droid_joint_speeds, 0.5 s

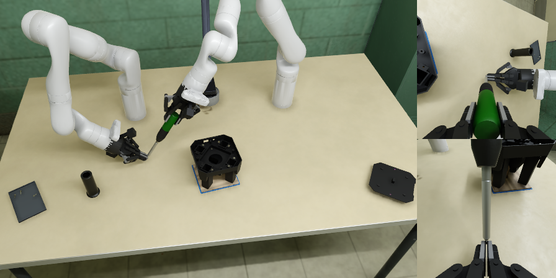R joints -31 46 3 124 128 -54 -9, 359 -296 59, 0 73 -68, 100 0 0, 2. L joints 84 32 55 97 -62 58 -5, 360 -162 244, 1 -51 -86, 0 -86 51, 31. Camera 1292 -143 1121, -68 7 -73, 12 99 -1

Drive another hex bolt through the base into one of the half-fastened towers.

[0.09, -0.10, 0.03, 0.06, -0.01, 0.10, -0.07, 1.00, -0.16, -0.08, -0.27, 0.01, 0.11, -0.14, 0.59, 0.76]
